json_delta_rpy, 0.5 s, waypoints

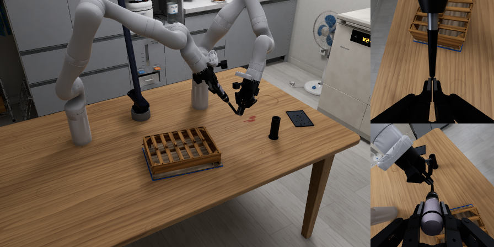R 405 211 293, 7 57 -82, 87 -43 -23, 31. L 414 336 157, 18 -47 -87, -98 -10 -15, 2. Camera 1466 -515 955, -74 39 -55, 48 88 -1

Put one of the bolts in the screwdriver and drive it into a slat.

{"right": {"position": {"x": -0.8, "y": 2.7, "z": -2.8}, "rotation": {"roll": -1.3, "pitch": -6.2, "yaw": 9.4}, "grip": 0.25}, "left": {"position": {"x": 0.1, "y": -0.1, "z": -0.9}, "rotation": {"roll": -0.1, "pitch": 0.0, "yaw": 0.2}, "grip": 0.00}}
